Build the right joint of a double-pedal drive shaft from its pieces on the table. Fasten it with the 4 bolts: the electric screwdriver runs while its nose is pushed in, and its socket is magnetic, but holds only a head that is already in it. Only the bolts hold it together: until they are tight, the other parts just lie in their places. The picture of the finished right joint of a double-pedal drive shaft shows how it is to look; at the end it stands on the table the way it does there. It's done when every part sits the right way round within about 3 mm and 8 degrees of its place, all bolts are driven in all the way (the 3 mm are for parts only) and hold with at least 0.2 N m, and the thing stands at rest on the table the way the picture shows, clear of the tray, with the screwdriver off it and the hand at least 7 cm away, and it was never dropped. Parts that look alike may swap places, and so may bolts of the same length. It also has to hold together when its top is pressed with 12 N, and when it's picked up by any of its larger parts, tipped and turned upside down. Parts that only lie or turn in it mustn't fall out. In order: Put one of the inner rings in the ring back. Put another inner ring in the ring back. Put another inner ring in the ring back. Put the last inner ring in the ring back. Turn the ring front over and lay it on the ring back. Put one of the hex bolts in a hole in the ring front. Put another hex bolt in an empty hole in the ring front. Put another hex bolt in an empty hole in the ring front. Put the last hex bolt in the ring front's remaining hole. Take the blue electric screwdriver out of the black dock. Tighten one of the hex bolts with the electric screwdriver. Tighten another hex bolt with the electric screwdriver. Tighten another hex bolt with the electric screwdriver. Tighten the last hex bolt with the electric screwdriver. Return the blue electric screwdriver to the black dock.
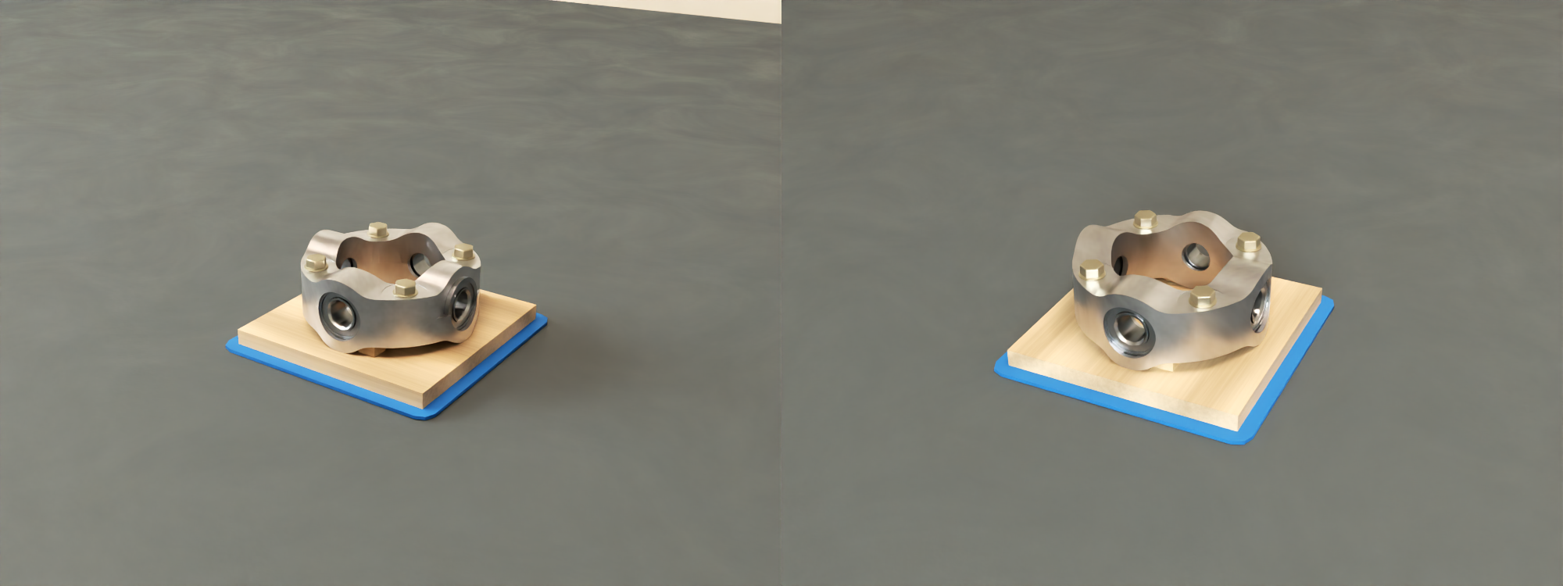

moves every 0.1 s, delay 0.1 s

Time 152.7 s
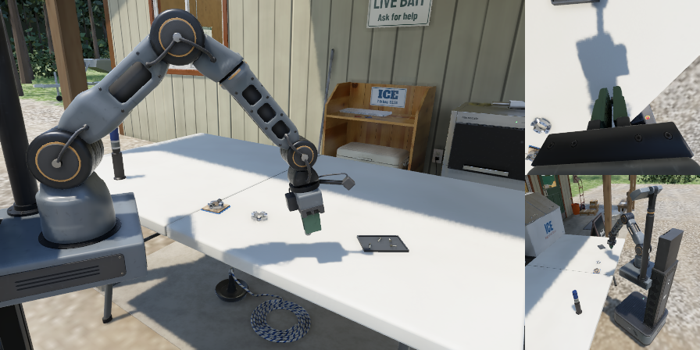C519 R529597447522597504518500402007e458488433

R465493539500486501500
R466494538500486501500
R466495537500487500500
R465496539500487500500
R464497539501486500500
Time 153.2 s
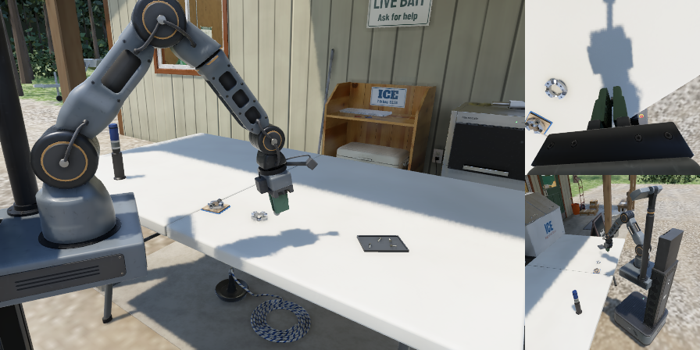C519 R513594465520598508539500408007e450483438

R464499539501486501500
R465500538500486501500
R466502538500486500500
R465503538500486500500
R465503539500487500500
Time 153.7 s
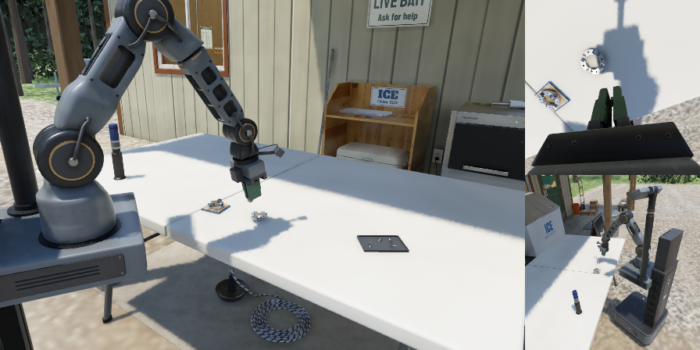C519 R492594487517598513563499422007e440480448

R466503539500487501500
R465505538501487501500
R465506537501486501500
R464508538501487500500
R465511537500487500500
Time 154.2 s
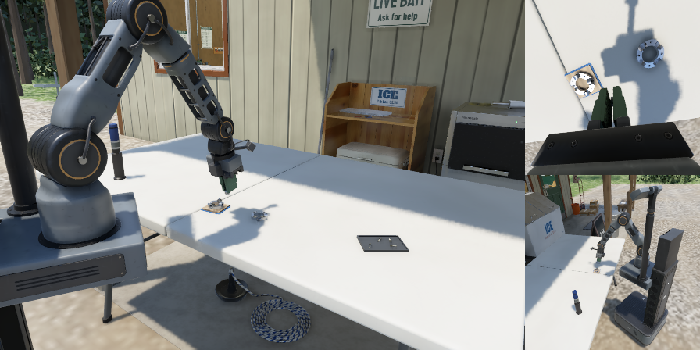C519 R474596507513598517580500440007e434482457

R468518533500488500500
R473523529500490500500
R484522518501494501500
R494517508501497501500
R499511501
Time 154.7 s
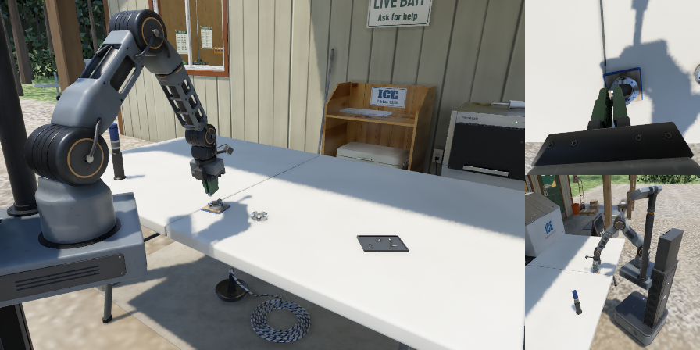C519 R461605520510598519589500453007e432488467

R500506500
hold
hold
hold
hold
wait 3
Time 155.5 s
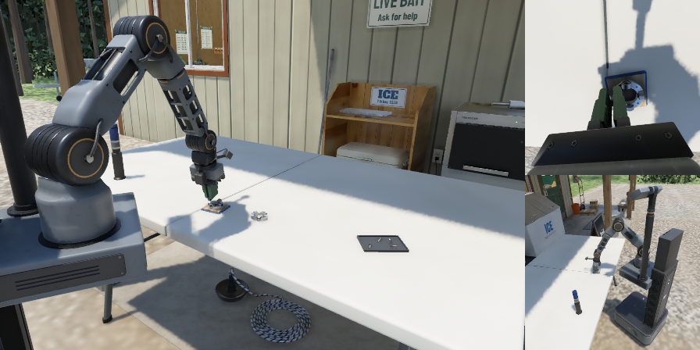C519 R461608521510598519589500454007e432490468

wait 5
R500501499
R500503499500500499500
R500504499
R500504499
R501503499
R502501499
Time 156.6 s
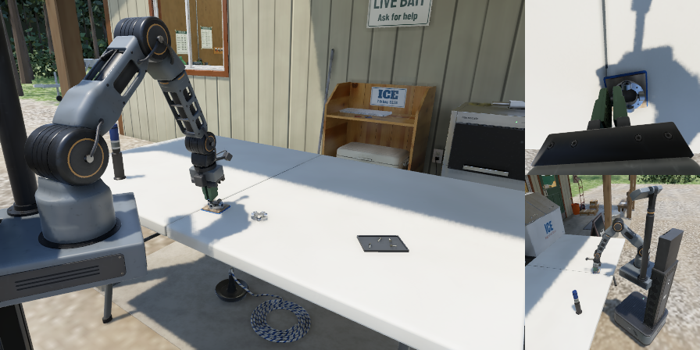C519 R461609520510598519589500454007e433490469

hold
R502499499
R502500499
R501502499
R501503500
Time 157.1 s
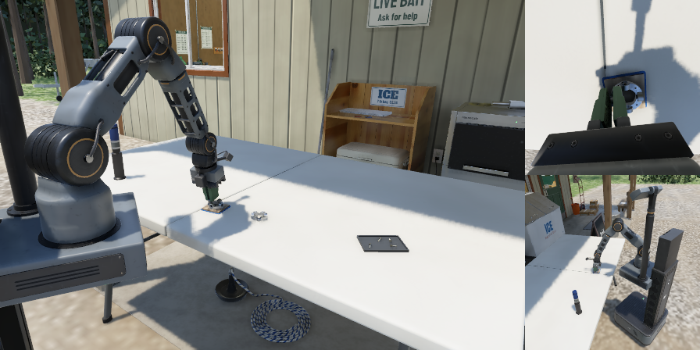C519 R461609520510598519589500454007e433490469

R501504500
R501503500
R500503500
hold
hold
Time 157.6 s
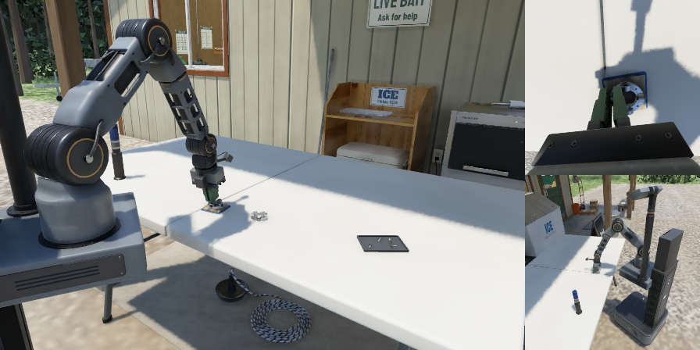C519 R461610520510598520589500454007e433491470

hold
hold
hold
R501502500500500500504
hold
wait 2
